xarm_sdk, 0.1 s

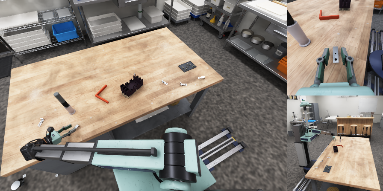R 535 420 41, 41 -81 -42, -89 -45 0, 34. Base. Camera 20 138 899, 52 -25 -82, -44 -90 0
arm.set_servo_cartesian([534.9, 420.0, 41.2, -179.8, -65.2, -63.4])
arm.set_gripper_position(301)
base.move(0.0, 0.0, 0.0)

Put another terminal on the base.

arm.set_servo_cartesian([533.6, 421.8, 36.6, -179.8, -65.2, -63.4])
